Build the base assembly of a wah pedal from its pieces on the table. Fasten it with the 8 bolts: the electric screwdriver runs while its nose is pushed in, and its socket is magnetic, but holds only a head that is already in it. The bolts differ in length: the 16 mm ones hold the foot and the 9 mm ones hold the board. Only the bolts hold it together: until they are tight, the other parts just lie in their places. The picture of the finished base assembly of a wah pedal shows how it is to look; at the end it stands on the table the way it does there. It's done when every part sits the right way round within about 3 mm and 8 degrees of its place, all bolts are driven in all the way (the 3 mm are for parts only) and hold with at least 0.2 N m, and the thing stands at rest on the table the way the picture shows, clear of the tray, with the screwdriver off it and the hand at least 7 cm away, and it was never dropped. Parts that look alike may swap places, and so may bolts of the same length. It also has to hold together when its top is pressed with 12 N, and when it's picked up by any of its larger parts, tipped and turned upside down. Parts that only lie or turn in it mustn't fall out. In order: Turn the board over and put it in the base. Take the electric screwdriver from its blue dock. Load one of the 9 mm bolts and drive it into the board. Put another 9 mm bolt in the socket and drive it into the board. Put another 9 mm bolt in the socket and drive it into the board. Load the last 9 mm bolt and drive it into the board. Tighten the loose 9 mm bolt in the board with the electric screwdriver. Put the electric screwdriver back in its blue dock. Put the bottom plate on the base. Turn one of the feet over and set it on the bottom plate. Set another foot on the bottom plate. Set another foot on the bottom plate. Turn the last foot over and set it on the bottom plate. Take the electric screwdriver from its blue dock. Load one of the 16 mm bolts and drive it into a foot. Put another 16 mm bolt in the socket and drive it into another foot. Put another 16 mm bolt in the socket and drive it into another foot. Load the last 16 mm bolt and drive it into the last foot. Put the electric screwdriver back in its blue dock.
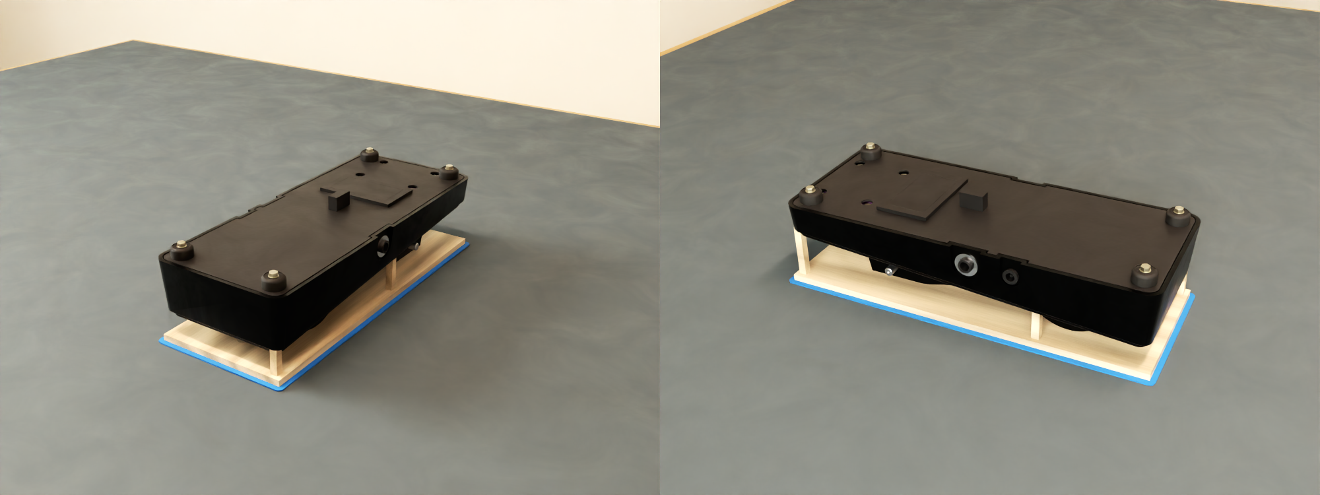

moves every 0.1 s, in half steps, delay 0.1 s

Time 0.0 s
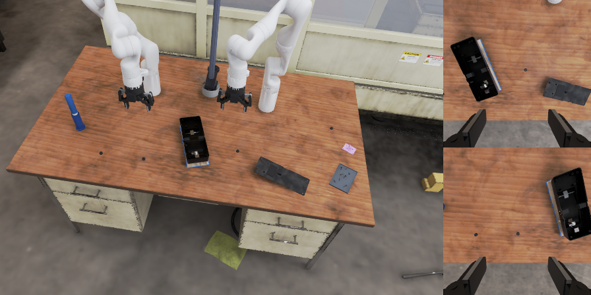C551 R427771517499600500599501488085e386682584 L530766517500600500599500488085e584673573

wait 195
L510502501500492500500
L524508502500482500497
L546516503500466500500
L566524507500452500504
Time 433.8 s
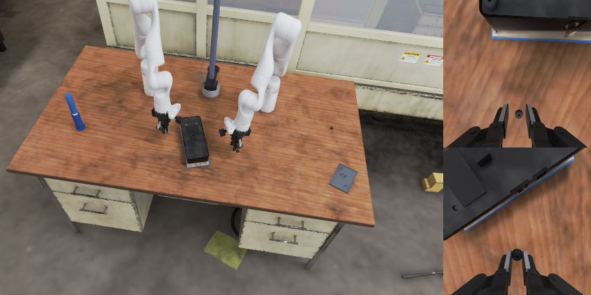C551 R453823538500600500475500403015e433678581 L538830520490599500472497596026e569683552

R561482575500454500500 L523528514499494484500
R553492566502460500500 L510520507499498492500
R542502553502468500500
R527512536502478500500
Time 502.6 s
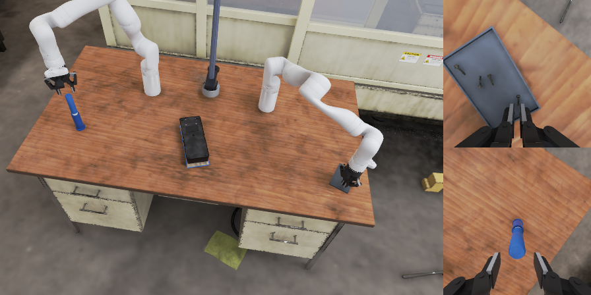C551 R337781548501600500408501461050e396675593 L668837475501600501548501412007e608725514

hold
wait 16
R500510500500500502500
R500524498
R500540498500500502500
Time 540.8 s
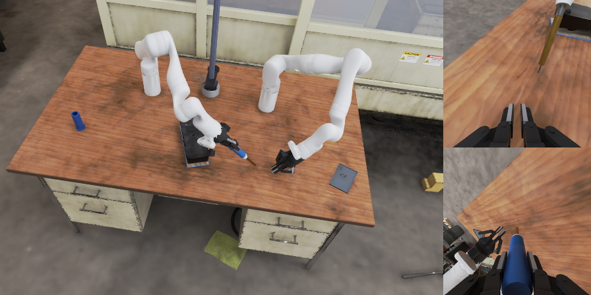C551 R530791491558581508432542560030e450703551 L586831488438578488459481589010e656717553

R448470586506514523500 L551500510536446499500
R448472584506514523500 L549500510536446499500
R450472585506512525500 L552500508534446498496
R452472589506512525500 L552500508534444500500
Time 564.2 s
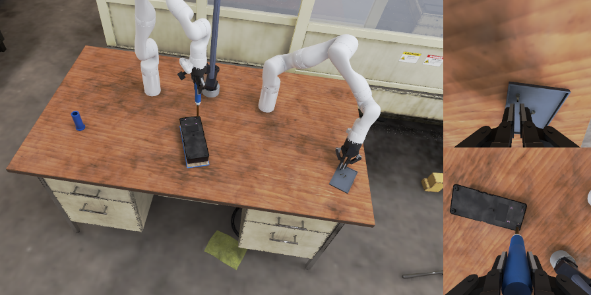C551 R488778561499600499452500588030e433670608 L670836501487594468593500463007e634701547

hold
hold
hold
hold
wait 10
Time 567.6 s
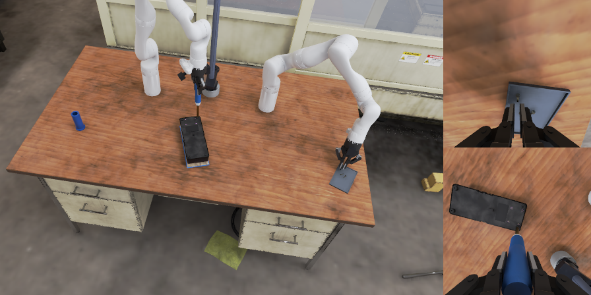C551 R488779561499600499452500588030e433670608 L670836501487594468593500463007e634701547

hold
hold
R498508500
R498510500
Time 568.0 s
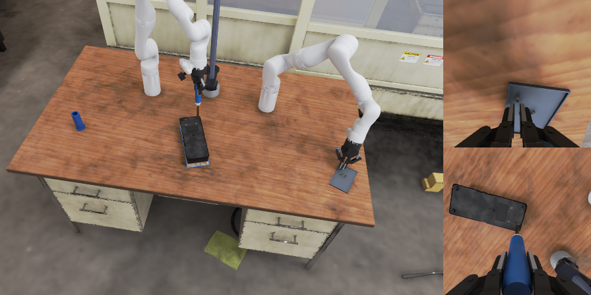C551 R488779561499600499452500588030e433670608 L670836501487594468593500463007e634701547

hold
hold
hold
hold
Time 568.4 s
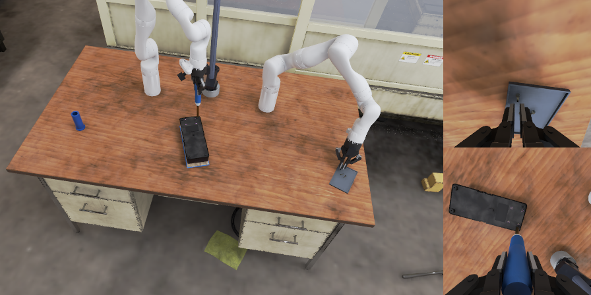C551 R488779561499600499452500588030e433670608 L670836501487594468593500463007e634701547

hold
hold
hold
hold
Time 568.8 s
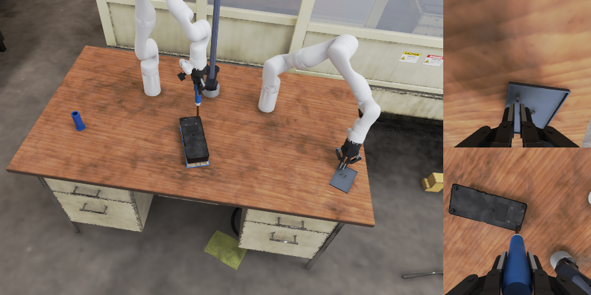C551 R488779561499600499452500588030e433670608 L670836501487594468593500463007e634701547

R500510502
hold
hold
hold
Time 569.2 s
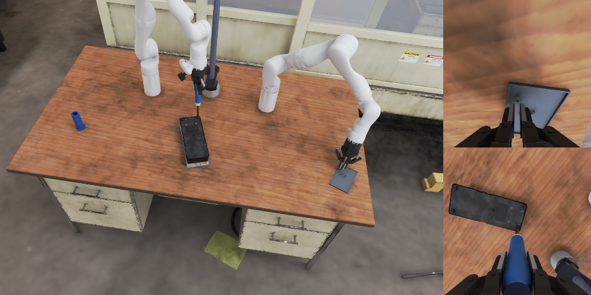C551 R488779561499600499452500588030e433670608 L670836501487594468593500463007e634701547

R498508500
hold
hold
hold
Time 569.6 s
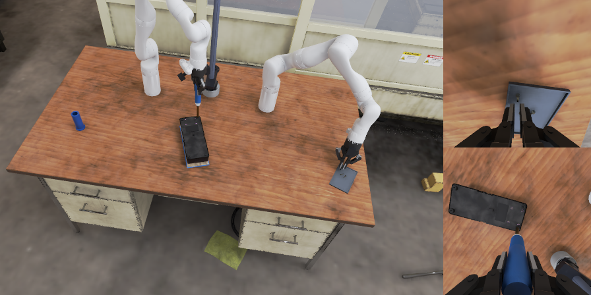C551 R488779561499600499452500588030e433670608 L670836501487594468593500463007e634701547

hold
R500510502
hold
hold
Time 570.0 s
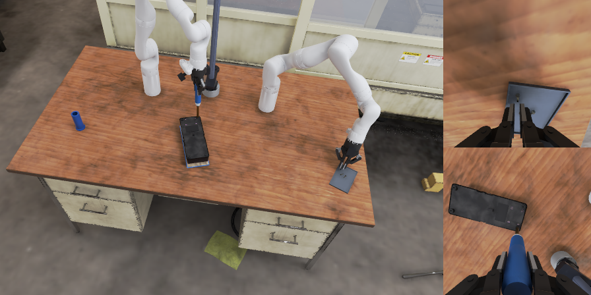C551 R488780561499600499452500588030e433670608 L670836501487594468593500463007e634701547

R498508500
hold
hold
hold
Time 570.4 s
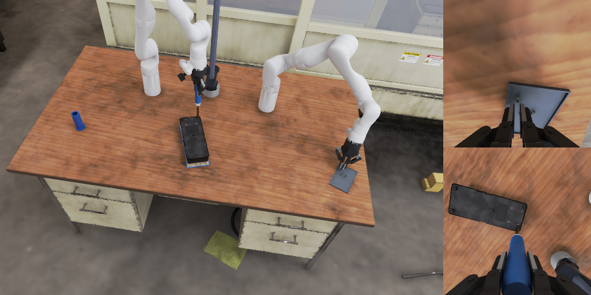C551 R488780561499600499452500588030e433670608 L670836501487594468593500463007e634701547

hold
R500510502
hold
hold
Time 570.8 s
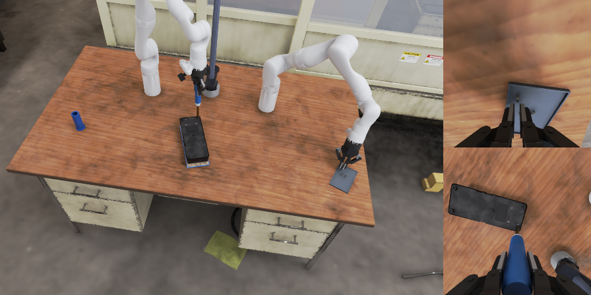C551 R488780561499600499452500588030e433670608 L670836501487594468593500463007e634701547

hold
R498508500
hold
hold
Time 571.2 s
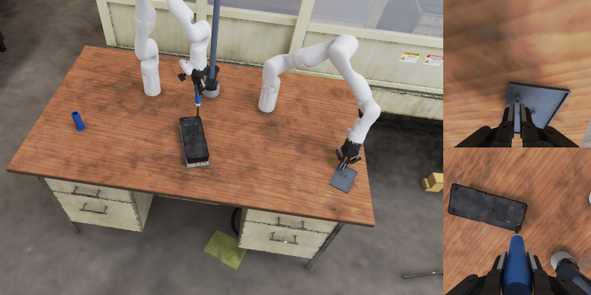C551 R488780561499600499452500588030e433670608 L670836501487594468593500463007e634701547

hold
hold
R500510502
hold
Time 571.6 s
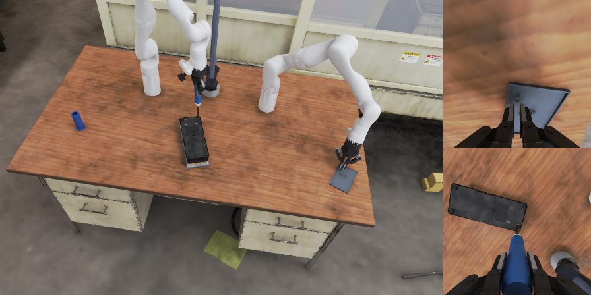C551 R488780561499600499452500588030e433670608 L670836501487594468593500463007e634701547

hold
R498508500
hold
hold
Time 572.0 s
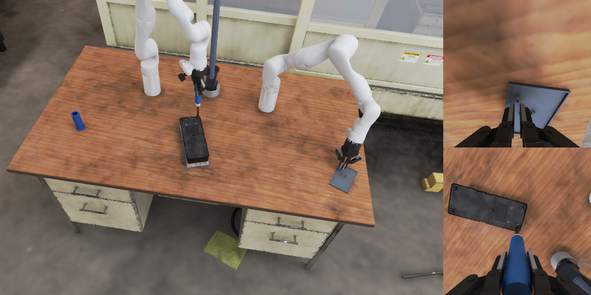C551 R488780561499600499452500588030e433670608 L670836501487594468593500463007e634701547

hold
hold
hold
R498510502
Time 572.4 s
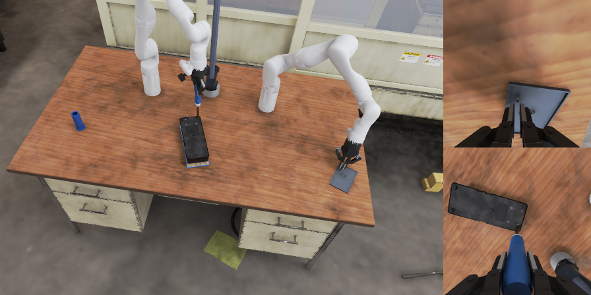C551 R488780561499600499452500588030e433670608 L670836501487594468593500463007e634701547

hold
R500508502
R500508500
hold
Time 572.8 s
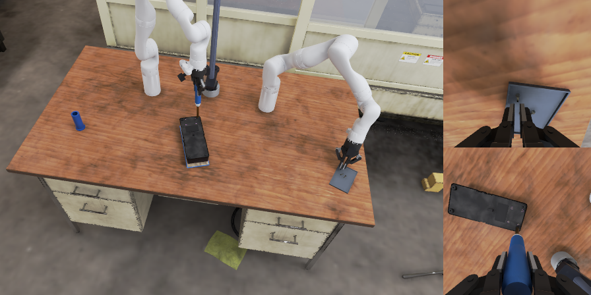C551 R488780561499600499452500588030e434670608 L670836501487594468593500463007e634701547

hold
hold
hold
hold
